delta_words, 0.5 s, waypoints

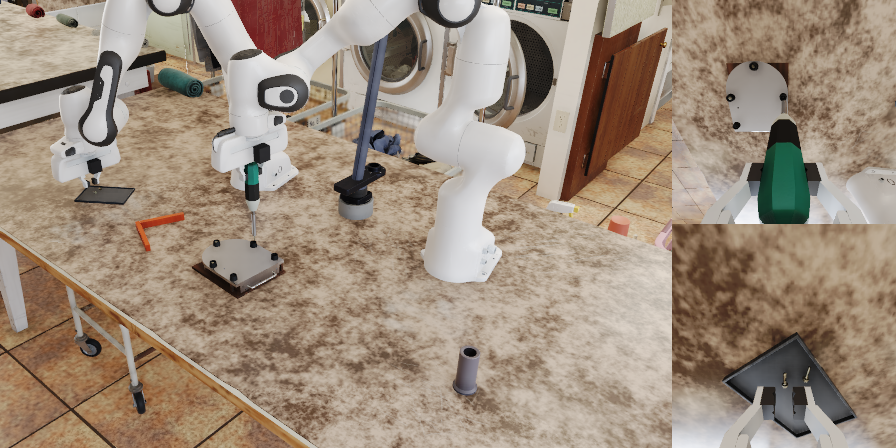R -714 885 1741, 0 100 -1, 65 0 76, 15. L -189 679 1395, -1 100 1, 70 0 72, 33. Camera 924, 1 51 86, 100 -2 0

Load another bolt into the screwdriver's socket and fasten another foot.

R down 2 away 1 tipaway 0 open 10 L up 1 tipaway 0 close 33
